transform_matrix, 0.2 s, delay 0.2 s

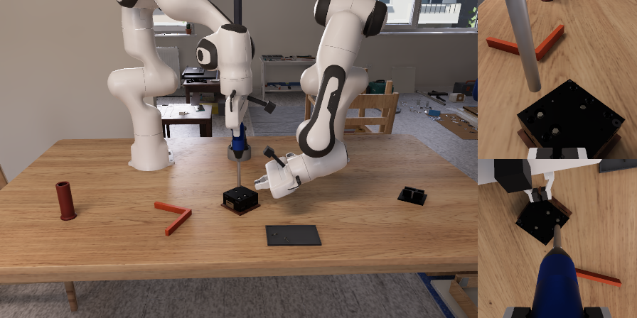R 458 -18 277, -3 3 -100, 98 -17 -3, 34. L 433 47 84, -1 -93 -36, -100 1 -1, 6. Camera 1541 -49 631, -92 3 -38, 3 100 0
right matrix: 0.173 0.985 -0.028 0.458 0.985 -0.172 0.032 -0.018 0.027 -0.034 -0.999 0.277; gripper: 0.034
left matrix: -0.011 -1.000 -0.008 0.433 -0.357 0.012 -0.934 0.047 0.934 -0.008 -0.357 0.084; gripper: 0.006

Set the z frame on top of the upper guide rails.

right matrix: 0.172 0.985 -0.027 0.458 0.985 -0.171 0.032 -0.018 0.027 -0.033 -0.999 0.278; gripper: 0.000
left matrix: -0.067 -0.994 -0.092 0.424 -0.537 0.113 -0.836 0.139 0.841 -0.007 -0.542 0.087; gripper: 0.049
